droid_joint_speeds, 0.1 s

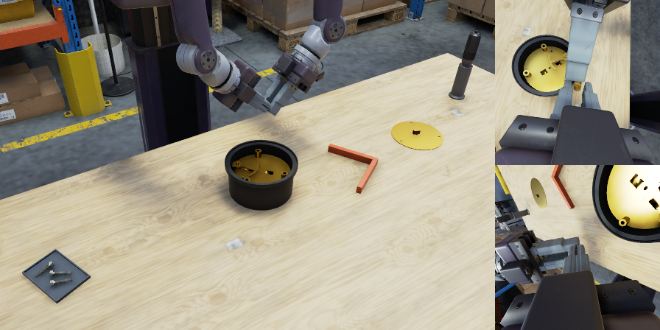R joints -3 43 52 73 80 46 -72, 416 -11 946, -1 71 -70, 0 -70 -71, 2. L joints -3 46 51 73 83 45 -166, 409 16 928, 0 -70 -72, -100 0 0, 20. Torso joints 870. Base. Camera 1209 -545 1517, -67 42 -62, 53 85 0

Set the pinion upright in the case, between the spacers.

[0.00, 0.00, 0.00, 0.00, 0.00, 0.00, 0.00, 1.00, 0.04, -0.02, -0.02, 0.02, -0.07, 0.01, 0.03, 0.79, 0.000, 0.000, 0.000, 0.00]
